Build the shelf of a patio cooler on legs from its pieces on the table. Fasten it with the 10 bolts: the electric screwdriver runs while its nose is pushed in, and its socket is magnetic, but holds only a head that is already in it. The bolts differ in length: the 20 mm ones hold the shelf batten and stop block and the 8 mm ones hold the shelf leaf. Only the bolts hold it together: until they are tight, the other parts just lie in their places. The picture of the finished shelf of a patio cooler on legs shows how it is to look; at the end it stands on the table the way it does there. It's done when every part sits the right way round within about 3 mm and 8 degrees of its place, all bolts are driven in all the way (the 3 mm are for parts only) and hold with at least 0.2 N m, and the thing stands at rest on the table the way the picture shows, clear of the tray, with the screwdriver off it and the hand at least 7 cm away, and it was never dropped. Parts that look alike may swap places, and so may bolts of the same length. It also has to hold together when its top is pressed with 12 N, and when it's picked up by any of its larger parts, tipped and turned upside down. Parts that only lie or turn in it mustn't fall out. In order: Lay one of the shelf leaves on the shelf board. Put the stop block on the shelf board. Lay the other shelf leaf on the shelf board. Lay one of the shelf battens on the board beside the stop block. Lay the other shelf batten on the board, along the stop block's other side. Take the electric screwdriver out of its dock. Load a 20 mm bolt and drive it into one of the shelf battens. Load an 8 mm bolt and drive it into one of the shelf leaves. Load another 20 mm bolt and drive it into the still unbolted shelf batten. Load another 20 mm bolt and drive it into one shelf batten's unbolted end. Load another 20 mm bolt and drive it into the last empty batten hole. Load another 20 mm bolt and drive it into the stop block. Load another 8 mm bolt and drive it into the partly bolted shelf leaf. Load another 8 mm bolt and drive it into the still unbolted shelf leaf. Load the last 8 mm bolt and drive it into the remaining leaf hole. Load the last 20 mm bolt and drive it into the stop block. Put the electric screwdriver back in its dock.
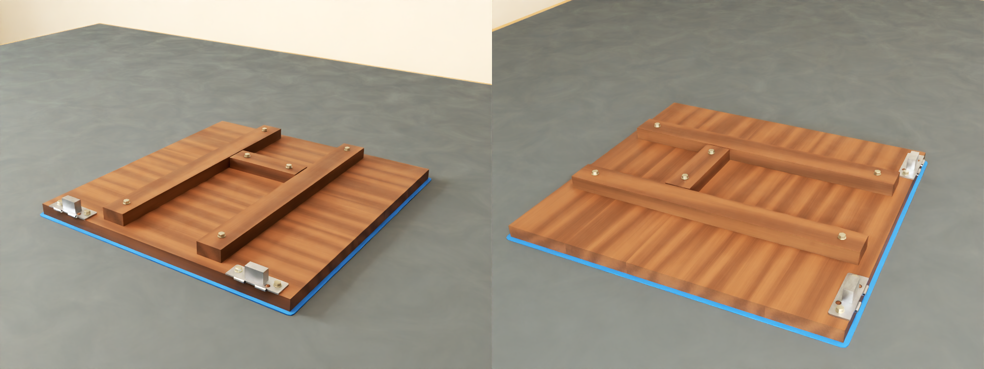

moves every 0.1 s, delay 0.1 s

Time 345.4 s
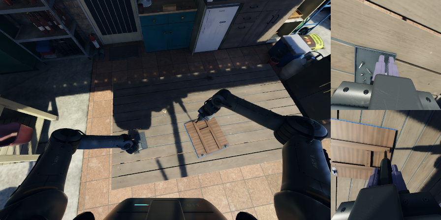C568 R570700313501600504438497579029e614596269 L445748260501600501407502464010e398618263 E500569

hold
hold
hold
hold
hold
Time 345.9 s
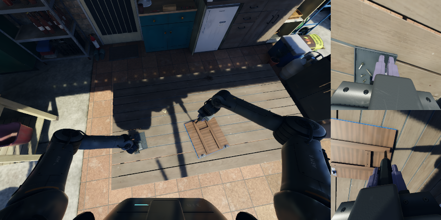C568 R570700313501600504438497579029e614596269 L445748260501600501407502464010e398618263 E500569

hold
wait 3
L499500501
R499498501
L499502501
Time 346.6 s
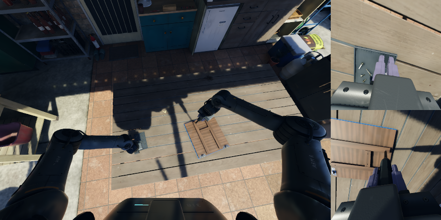C568 R570700313501600504438497579029e614596269 L445748261501600501407502464010e398618263 E500569

L499504500500500500490
R500502500
R500504500 L500501500
R500503499
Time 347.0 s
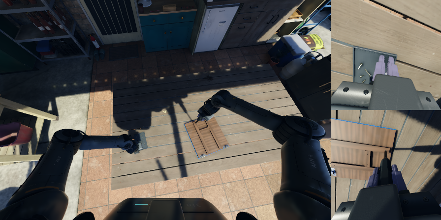C568 R569701313501600504438497579029e613597269 L445749261502600501407502464002e398619263 E500569

hold
R500499500
hold
hold
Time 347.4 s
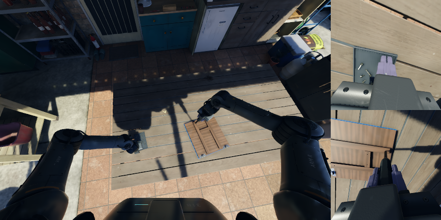C568 R569701313501600504438497579029e613597269 L445749261502600501407502464002e398619263 E500569

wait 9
R500504500
R500511500
R500513500
R500511500
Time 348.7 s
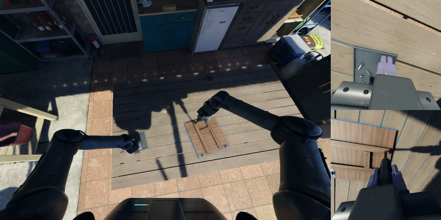C568 R569704313501600504438497579029e612599269 L445749261502600501407502464002e398619263 E500569

R500510500
R500507499
R500505498
hold
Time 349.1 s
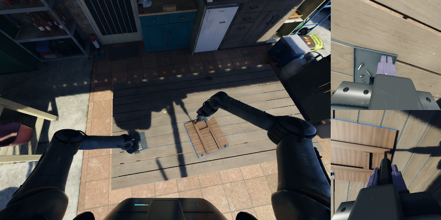C568 R569706313501600503438498579029e611599270 L445749261502600501407502464002e398619263 E500569

hold
R500504499
hold
R500504499
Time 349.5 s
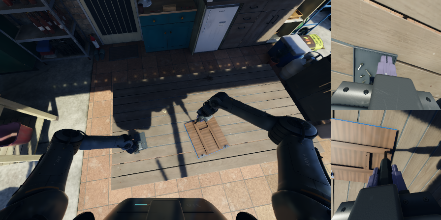C568 R569706313501600503438498579029e611599270 L445749261502600501407502464002e398619263 E500569

R500505499
hold
hold
hold
